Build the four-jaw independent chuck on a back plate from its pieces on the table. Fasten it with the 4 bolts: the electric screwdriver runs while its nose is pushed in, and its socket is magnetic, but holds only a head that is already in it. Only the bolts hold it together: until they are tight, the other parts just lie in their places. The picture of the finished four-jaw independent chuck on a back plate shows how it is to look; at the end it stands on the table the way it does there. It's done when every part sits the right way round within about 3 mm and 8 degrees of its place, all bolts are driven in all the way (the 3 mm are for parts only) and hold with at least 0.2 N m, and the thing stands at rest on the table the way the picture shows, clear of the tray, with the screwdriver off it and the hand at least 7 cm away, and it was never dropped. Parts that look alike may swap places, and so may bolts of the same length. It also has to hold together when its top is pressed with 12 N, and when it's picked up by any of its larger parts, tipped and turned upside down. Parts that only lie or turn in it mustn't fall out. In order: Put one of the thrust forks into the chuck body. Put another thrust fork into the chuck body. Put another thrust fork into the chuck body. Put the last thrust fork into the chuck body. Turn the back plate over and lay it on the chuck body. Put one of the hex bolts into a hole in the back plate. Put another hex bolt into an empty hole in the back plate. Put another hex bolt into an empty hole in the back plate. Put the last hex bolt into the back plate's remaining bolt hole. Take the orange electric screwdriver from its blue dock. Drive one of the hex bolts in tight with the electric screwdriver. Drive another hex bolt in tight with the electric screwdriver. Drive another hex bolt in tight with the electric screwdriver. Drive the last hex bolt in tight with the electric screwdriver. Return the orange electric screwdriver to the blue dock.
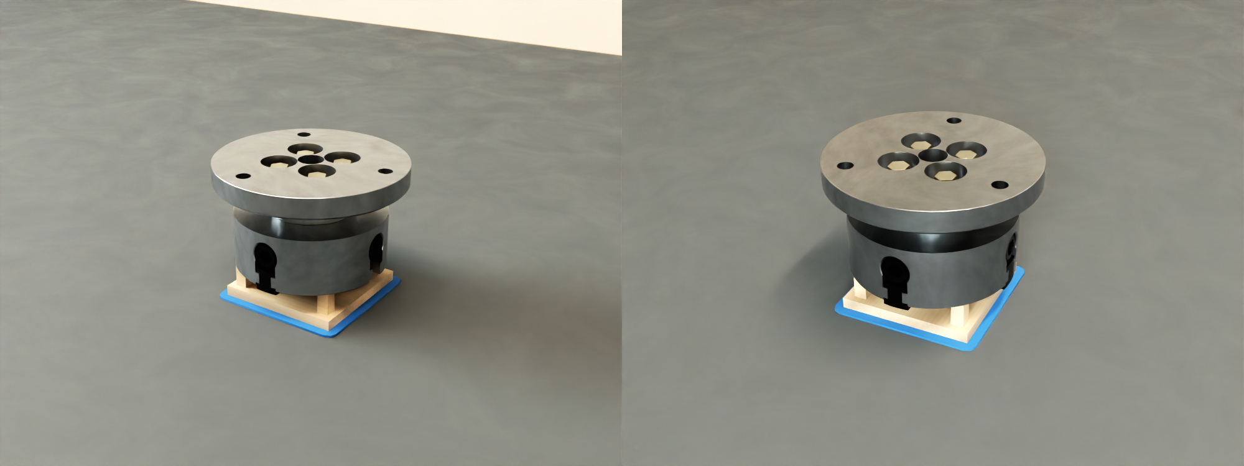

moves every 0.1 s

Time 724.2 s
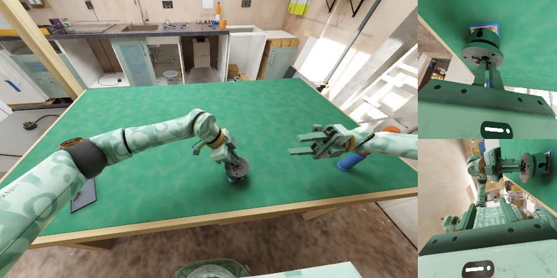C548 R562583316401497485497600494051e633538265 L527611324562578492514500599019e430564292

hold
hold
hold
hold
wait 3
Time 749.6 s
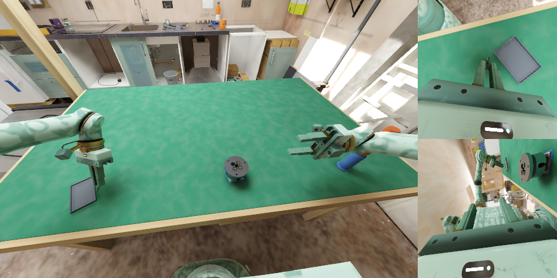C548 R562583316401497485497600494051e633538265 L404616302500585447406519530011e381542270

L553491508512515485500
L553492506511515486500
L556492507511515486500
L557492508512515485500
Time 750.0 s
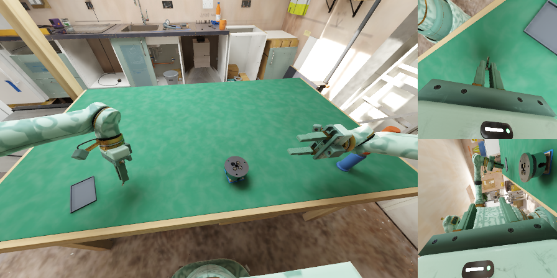C548 R562583316401497485497600494051e633538265 L426613306507592460420529553011e383543272

L557493509512515485500
L556494509512515485500
L556494509511515485500
L555493509511515485500
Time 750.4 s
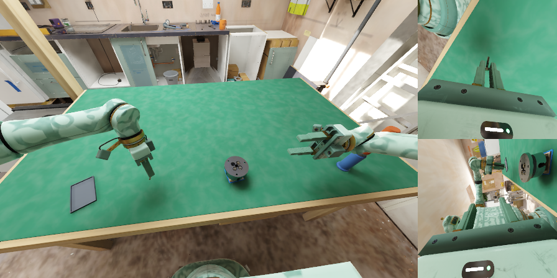C548 R562583316401497485497600494051e633538265 L449610310519594473441533574011e389546277

L556494509512515485500e519507514
L557493509512515485500
L559491510512515485500
L559491511512515485500
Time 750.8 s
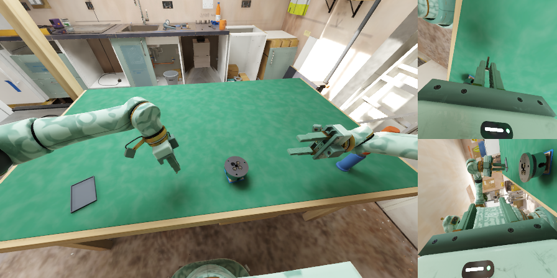C548 R562583316401497485497600494051e633538265 L473608315533593483466529589011e398550284

L558490511512515486500
L558490509512515486500
L557490507512515485500
L556491506512514485500
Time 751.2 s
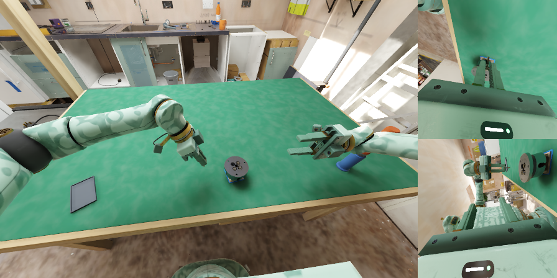C548 R562583316401497485497600494051e632538265 L497603319548587489491518598011e409554289

L553494505511514486500
L547498504510512488500
L537502503508509491500
L525505503506506493500
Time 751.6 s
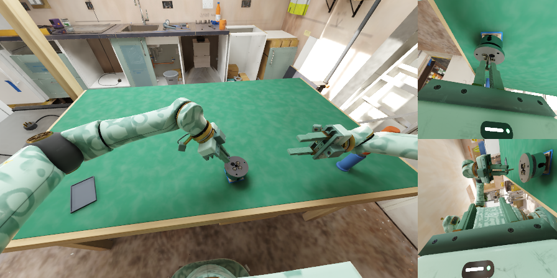C548 R562583316401497485497600494051e632538265 L517602321560579491510504599011e421559292

L514508503503503496500
L506507502
L501504501
hold
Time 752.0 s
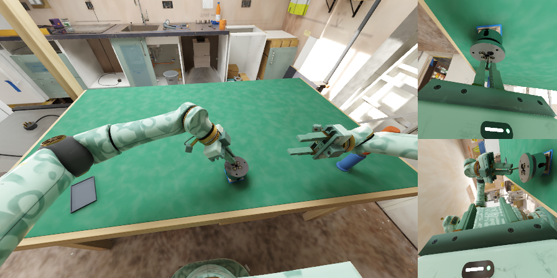C548 R562583316401497485497600494051e632538265 L521604322563578491513501599011e424561292

hold
hold
L500500499
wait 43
L500501501
L501502502500501500500
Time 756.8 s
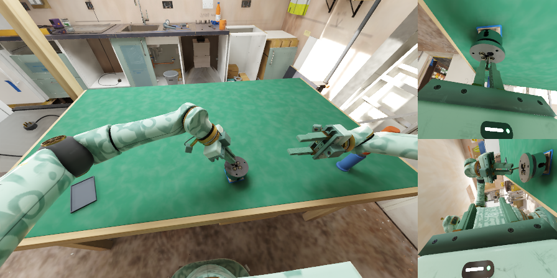C548 R562583316401497485497600494051e632538265 L521605322562578491513501599011e424562292

L501504502
L501505502
L500505501501500500500
L500505500
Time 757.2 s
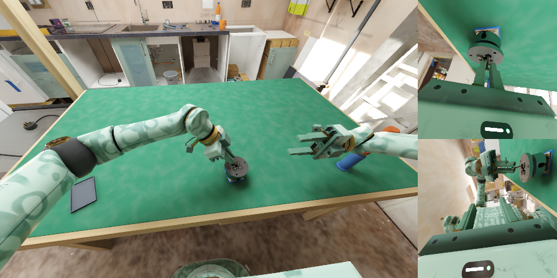C548 R562583316401497485497600494051e632538265 L521607323562578491514501599011e425562292

L500505500
L500506500
L500506500
L500506500
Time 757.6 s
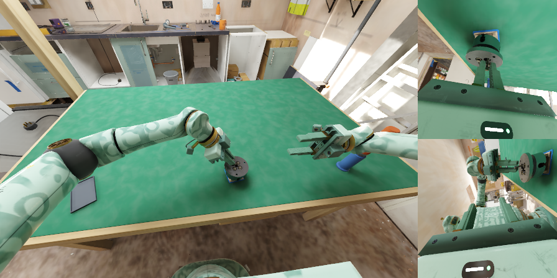C548 R562583316401497485497600494051e633538265 L521609323562578491514500599011e425564291

L500505500
L500500500
hold
hold
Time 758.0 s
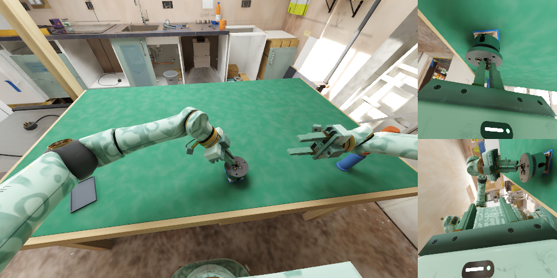C548 R562583316401497485497600494051e632538265 L521609323562578491514500599011e425564291

hold
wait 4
L500500499
L500500498
L499500497
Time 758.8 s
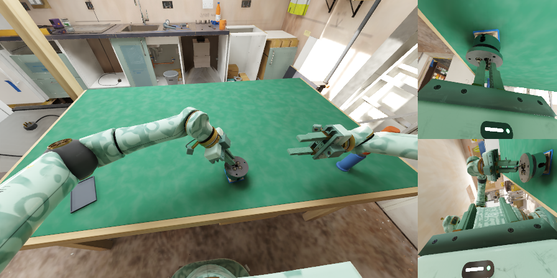C548 R562583316401497485497600494051e632538265 L521609323562578491514500599011e425564291

L499501497
hold
hold
hold
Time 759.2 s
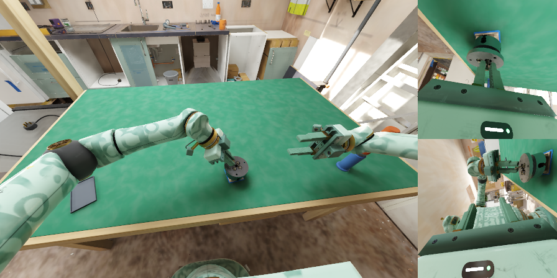C548 R562583316401497485497600494051e632538265 L521609323562578491514501599011e425564291

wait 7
L500500500
L500501500
L500502499
L500502499
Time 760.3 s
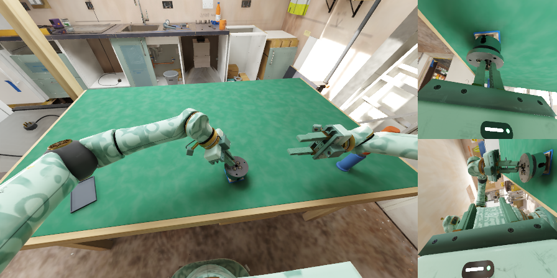C548 R562583316401497485497600494051e632538265 L521610323562578491514501599011e425564291

hold
L500502500
hold
hold
